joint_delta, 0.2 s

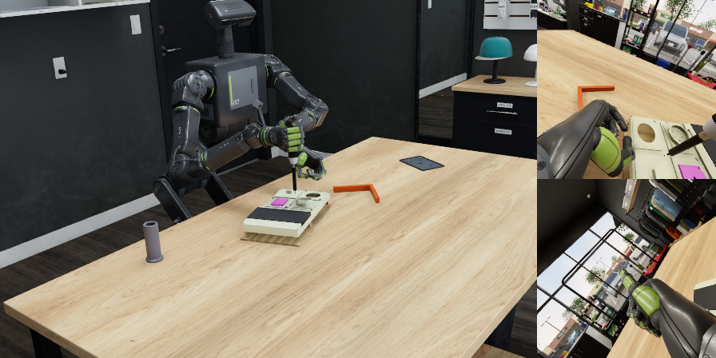R joints 23 34 -15 109 -17 -35 140, 624 -275 263, 84 54 10, 53 -84 8, 0, tips 65 95 80, 22 32 67, 5 28 63, -11 27 62, -28 39 72. L joints 63 -9 -83 71 9 -69 143, 566 -217 74, 38 -68 -62, -82 -56 11, 1, tips 17 -35 106, 18 -59 108, 6 -44 74, -10 -40 66, -22 -39 60. Torso joints 338. Base. Camera 1712 -1724 731, -62 71 -32, 76 64 -6

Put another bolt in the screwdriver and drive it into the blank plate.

R498497501496498504500500t499500500i500503495m500505495r500503495l500500498 L500500500501500500499499t500500500i500500500m500500500r500501499l501500500 B500500500
